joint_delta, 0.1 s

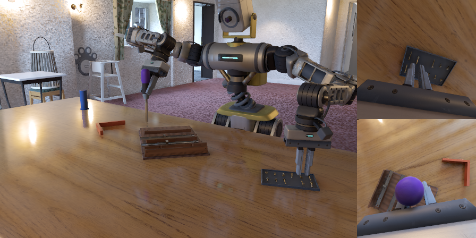R joints 115 46 -104 122 76 -83 87, 458 -176 952, 49 -10 -86, -19 -98 0, 29. L joints 58 57 -51 73 71 -96 -143, 491 439 799, 0 -1 -100, 47 -88 1, 11. Torso joints 312. Base. Camera 1312 636 1151, -77 -59 -26, -61 79 0

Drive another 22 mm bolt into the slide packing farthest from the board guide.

R496501498508494500508471 L505489497477494505487500
